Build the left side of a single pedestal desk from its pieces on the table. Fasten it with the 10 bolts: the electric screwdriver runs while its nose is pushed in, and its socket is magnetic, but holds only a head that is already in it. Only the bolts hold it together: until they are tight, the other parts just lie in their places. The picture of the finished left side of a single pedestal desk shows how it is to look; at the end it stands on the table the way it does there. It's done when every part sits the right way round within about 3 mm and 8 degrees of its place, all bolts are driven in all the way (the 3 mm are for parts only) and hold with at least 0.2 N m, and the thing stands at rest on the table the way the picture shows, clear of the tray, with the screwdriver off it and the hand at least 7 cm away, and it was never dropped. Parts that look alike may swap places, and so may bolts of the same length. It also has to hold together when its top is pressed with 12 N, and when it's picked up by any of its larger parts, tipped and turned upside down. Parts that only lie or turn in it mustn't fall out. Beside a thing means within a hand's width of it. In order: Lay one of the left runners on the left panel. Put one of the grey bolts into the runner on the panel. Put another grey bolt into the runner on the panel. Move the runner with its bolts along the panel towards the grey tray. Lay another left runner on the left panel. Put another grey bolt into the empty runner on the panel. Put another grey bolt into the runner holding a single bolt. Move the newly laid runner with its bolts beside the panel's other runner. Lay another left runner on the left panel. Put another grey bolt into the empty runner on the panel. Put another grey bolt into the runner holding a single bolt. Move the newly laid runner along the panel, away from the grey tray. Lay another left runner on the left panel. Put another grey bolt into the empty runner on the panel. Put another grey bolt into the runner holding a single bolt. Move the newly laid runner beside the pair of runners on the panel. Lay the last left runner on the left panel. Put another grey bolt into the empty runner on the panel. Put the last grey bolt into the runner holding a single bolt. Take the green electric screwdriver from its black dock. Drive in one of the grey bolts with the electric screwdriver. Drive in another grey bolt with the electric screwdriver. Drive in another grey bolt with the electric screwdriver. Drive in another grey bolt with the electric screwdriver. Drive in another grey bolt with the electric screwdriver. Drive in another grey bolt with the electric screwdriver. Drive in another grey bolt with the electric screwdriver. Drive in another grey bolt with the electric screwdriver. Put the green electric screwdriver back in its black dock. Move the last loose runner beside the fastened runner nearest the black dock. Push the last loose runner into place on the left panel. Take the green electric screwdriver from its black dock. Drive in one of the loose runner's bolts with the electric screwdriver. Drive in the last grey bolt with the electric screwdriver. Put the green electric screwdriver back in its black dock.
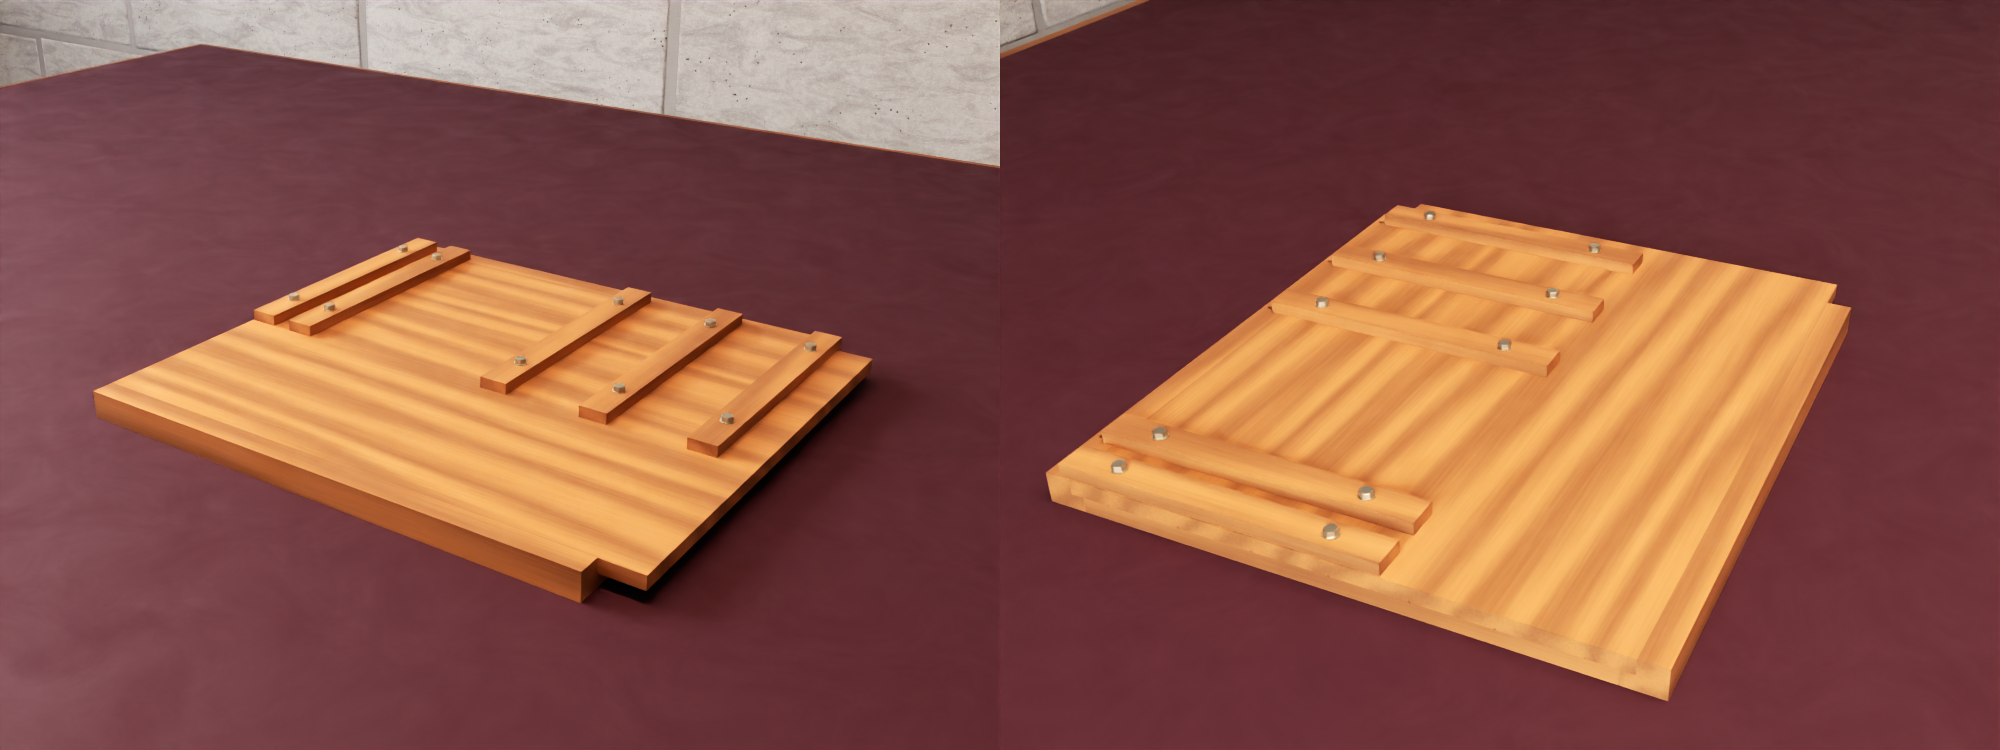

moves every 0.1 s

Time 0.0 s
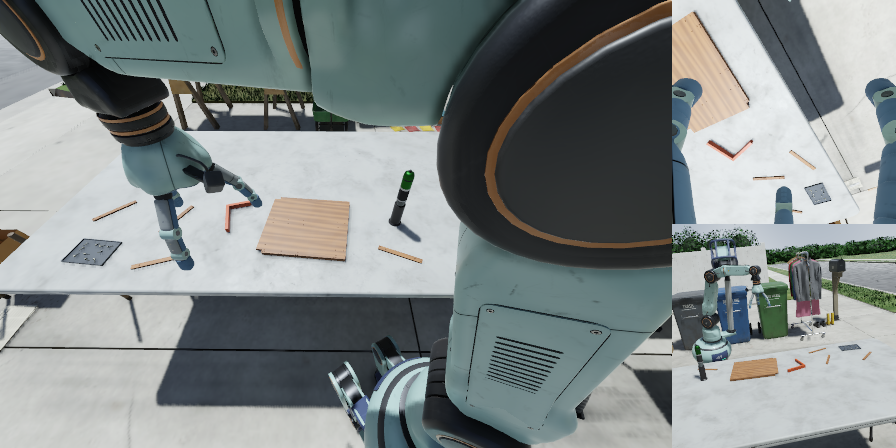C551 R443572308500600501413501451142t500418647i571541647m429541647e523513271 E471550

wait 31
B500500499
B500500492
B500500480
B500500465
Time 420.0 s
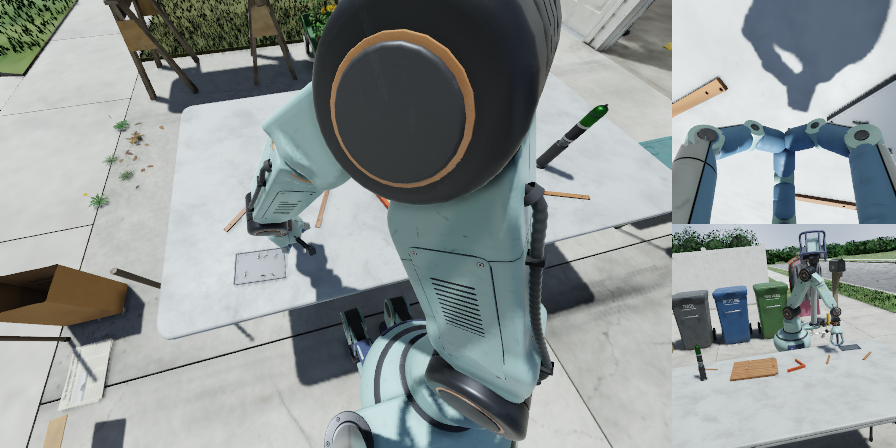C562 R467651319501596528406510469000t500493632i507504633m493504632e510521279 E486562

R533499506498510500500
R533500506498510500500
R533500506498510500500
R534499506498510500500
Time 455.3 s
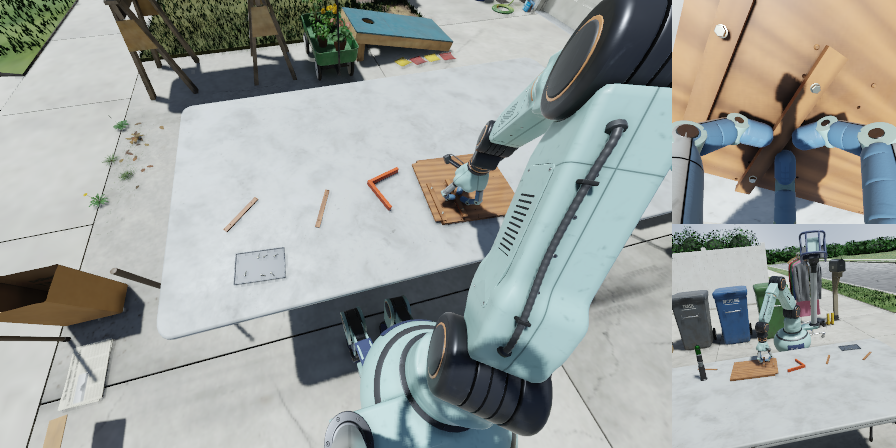C562 R599658356509600502598491515017t500481632i513509631m487509631e566531303 E486562

R496500500
hold
hold
hold
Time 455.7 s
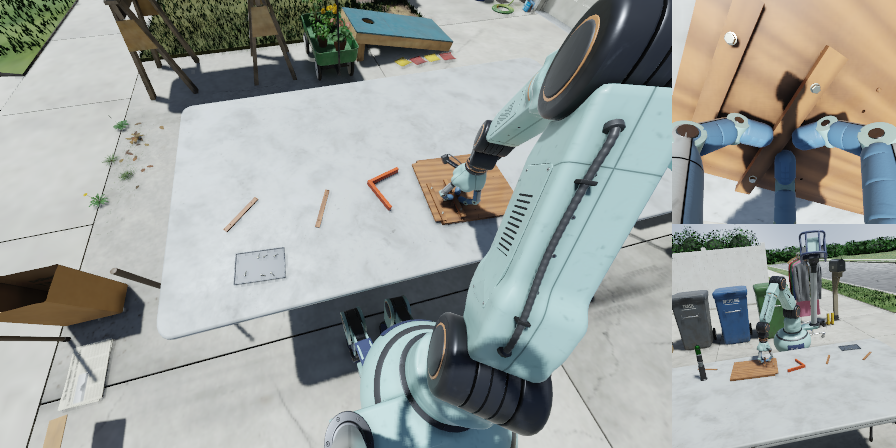C562 R597658356509600501598491515017t500481632i513509631m487509631e565531304 E486562

hold
hold
hold
hold
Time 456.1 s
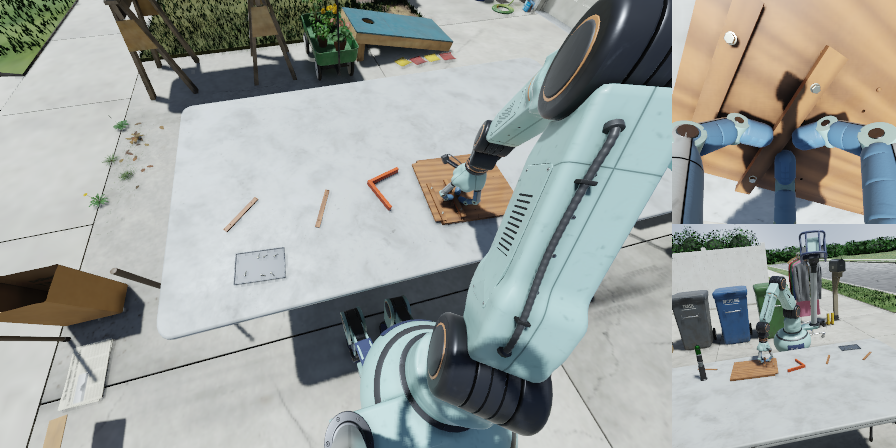C562 R598658356509600501598491515017t500481632i513509631m487509631e565531304 E486562

hold
hold
hold
R500501500
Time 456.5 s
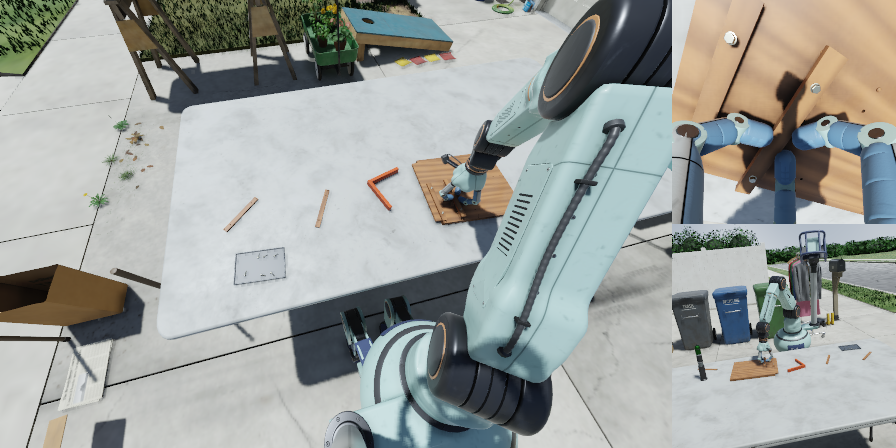C562 R598658356509600501598491515017t500481632i513509631m487509631e565531304 E486562

R500502500
R500502500
R500502500
R500503500
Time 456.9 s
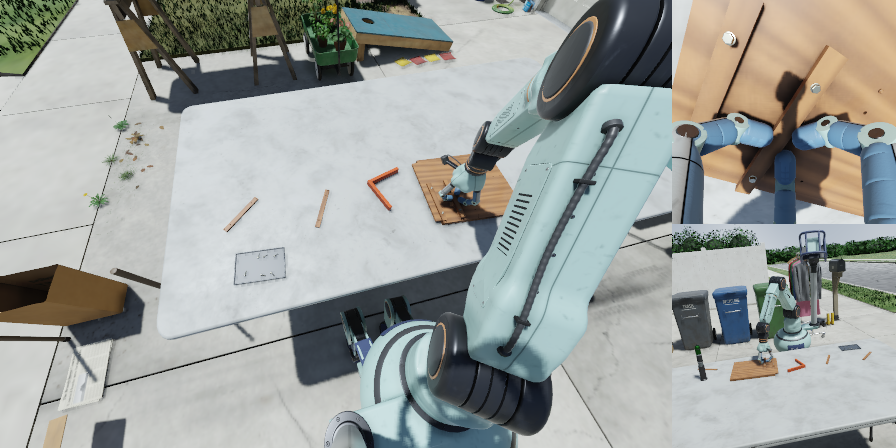C562 R598659356509600501598491515017t500481632i513509631m487509631e565531304 E486562

R500503500
R500503500
R500502500
R500502500
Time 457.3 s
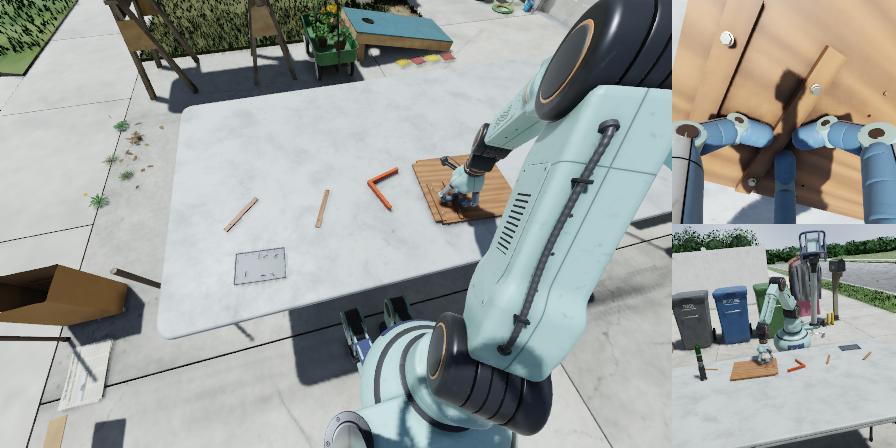C562 R598660356509600501598491515017t500481632i513509631m487509631e566532305 E486562

R500502500
hold
hold
hold
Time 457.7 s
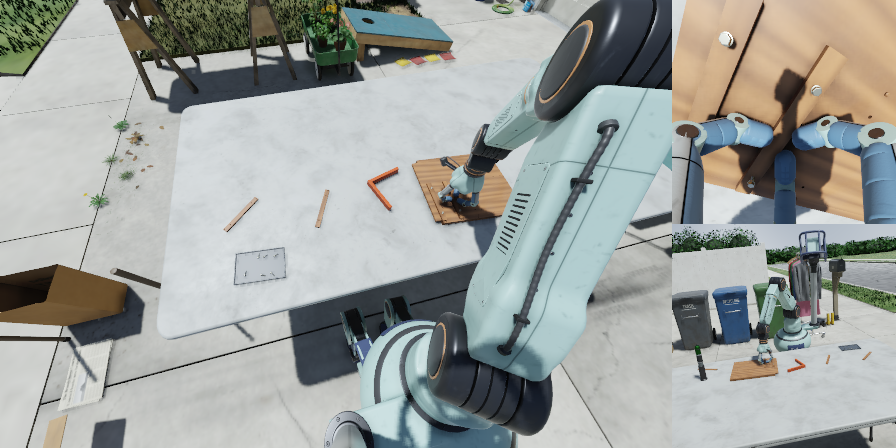C562 R598660356509600501598491515017t500481632i513509631m487509631e566532305 E486562

hold
hold
hold
hold
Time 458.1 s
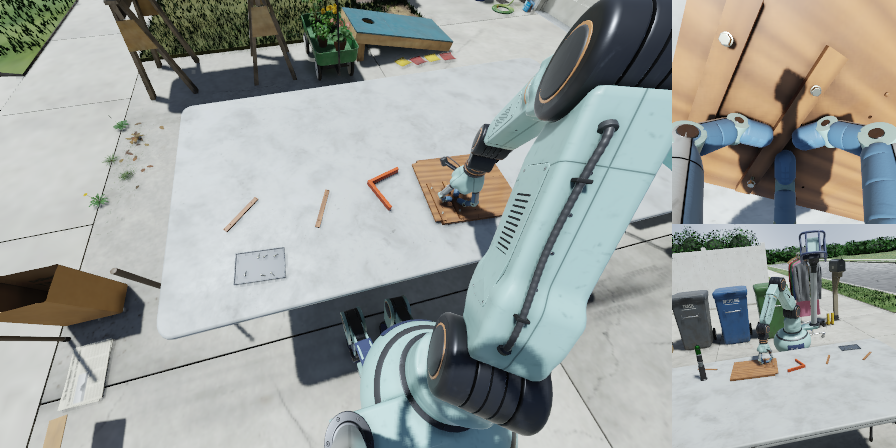C562 R598660356509600501598491515017t500481632i513509631m487509631e566532305 E486562

hold
Rt500503499
hold
R500500500
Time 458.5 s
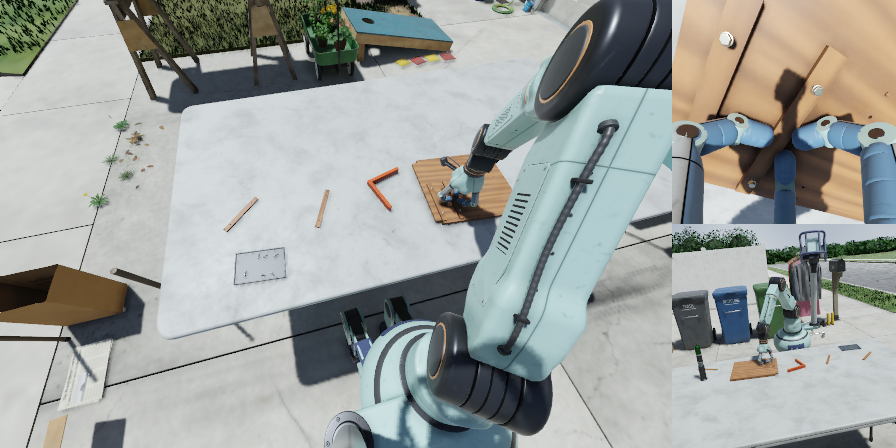C562 R598660356509600501598491515017t500482632i513509631m487509631e566532305 E486562

R500499500t500502500
Rt500501500i500499500m500499500
Rt500499499i501501500m499501500
Rt500497499i502502500m498502500
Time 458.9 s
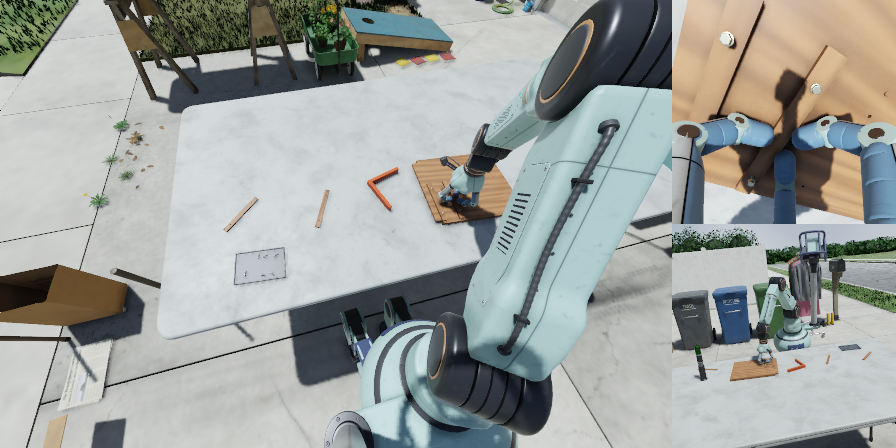C562 R597660356509600501598491515017t500482632i513509631m487509631e566532305 E486562

hold
Ri503501501m497501501
Rt500500501i503500501m497500501
R500499501i503500501
